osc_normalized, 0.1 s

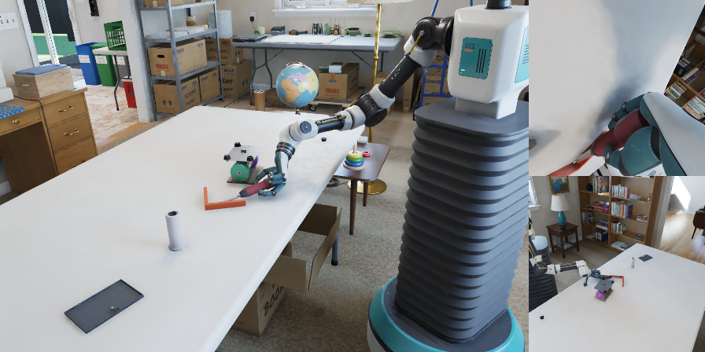R 563 -407 36, 94 -18 -28, -2 81 -59, 23, tips 16 29 123, 24 66 125, 7 67 125, -10 43 56, -22 42 51. Base. Camera 1280 654 682, -52 -74 -43, -81 59 -4

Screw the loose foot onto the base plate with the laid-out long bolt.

[0.005, -0.002, 0.000, 0.000, 0.000, 0.000, 0.83, 0.000, 0.000, 0.000, 0.000, 0.000, 0.000, 0.000, 0.000, 0.000, 0.000, 0.000, 0.000, 0.000, 0.000, 0.000, 0.000, 0.000, 0.000]
